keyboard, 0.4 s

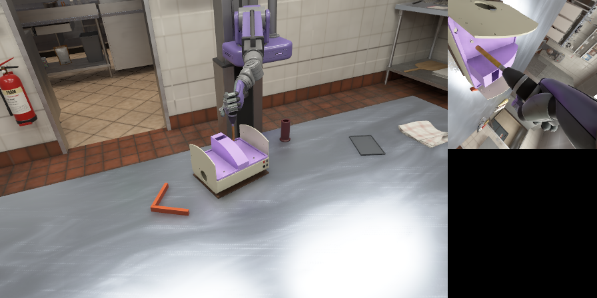R -56 465 1005, -93 19 -31, 35 24 -90, 0, tips 36 65 102, 19 31 75, 5 29 74, -8 26 68, -19 29 65. Base. Camera 711, -3 53 84, 100 6 0

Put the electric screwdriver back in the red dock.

> r4 thumb 0 -1 0 middle 1 1 0
